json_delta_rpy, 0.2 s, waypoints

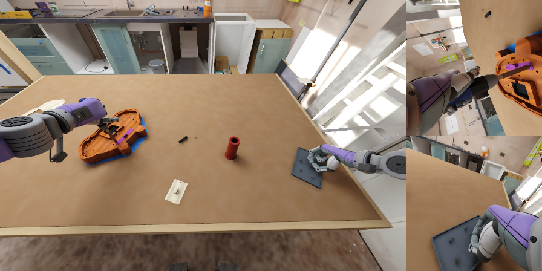R 437 -413 771, -1 29 -96, 100 0 -1, 0, tips 18 39 106, 19 51 108, 7 44 67, -10 41 60. L 569 386 935, 76 53 -38, -56 83 3, 0, tips 65 -96 78, 21 -36 81, 4 -33 73, -11 -27 53. Base. Head 0 50. Camera 180 0 1250, 64 0 -77, 0 -100 0

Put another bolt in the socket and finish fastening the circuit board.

{"right": {"position": {"x": -1.2, "y": 0.3, "z": 0.0}, "rotation": {"roll": 0.0, "pitch": 0.0, "yaw": -8.2}, "thumb": {"thumb_x": 0.2, "thumb_y": 2.7, "thumb_z": -1.2}, "index": {"index_x": 0.1, "index_y": -2.5, "index_z": -1.5}, "middle": {"middle_x": -0.1, "middle_y": 0.0, "middle_z": -0.1}, "ring": {"ring_x": 0.0, "ring_y": 0.0, "ring_z": -0.1}}, "left": {"position": {"x": -0.2, "y": -0.2, "z": 0.3}, "rotation": {"roll": -0.2, "pitch": 0.2, "yaw": 0.0}, "thumb": {"thumb_x": -0.7, "thumb_y": 0.2, "thumb_z": 1.7}, "index": {"index_x": 0.6, "index_y": -0.4, "index_z": -6.9}, "middle": {"middle_x": 0.7, "middle_y": -2.1, "middle_z": -5.5}, "ring": {"ring_x": -0.2, "ring_y": -4.3, "ring_z": -3.1}}}
